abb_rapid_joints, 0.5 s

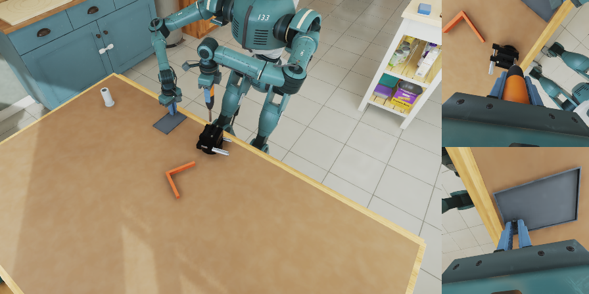R joints 59 47 -83 99 -113 76 -36, 433 -217 21, 0 3 -100, 100 -2 0, 12. L joints 90 21 -79 94 -90 101 4, 451 43 269, 0 0 -100, -94 -35 0, 35. Torso joints 403. Base. Camera 1122 616 1019, -50 -39 -77, -61 79 0
T_ROB_R: MoveAbsJ [58.5,47.4,-83.0,98.9,-112.7,76.1,-36.1], vmax, fine, tool0;
T_ROB_R: g_MoveTo 12.1;
T_ROB_L: MoveAbsJ [89.5,20.5,-78.8,94.0,-89.6,101.0,3.7], vmax, fine, tool0;
T_ROB_L: g_MoveTo 35.5;
Set_torso [403.1];
Set_base [0.0,0.0,0.0];

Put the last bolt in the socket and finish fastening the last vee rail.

T_ROB_R: MoveAbsJ [57.9,49.0,-82.3,98.9,-111.1,74.2,-38.2], vmax, fine, tool0;
T_ROB_L: MoveAbsJ [89.6,20.5,-78.7,94.0,-89.6,101.1,3.8], vmax, fine, tool0;
T_ROB_L: g_MoveTo 25.7;
Set_base [0.0,-0.1,0.0];
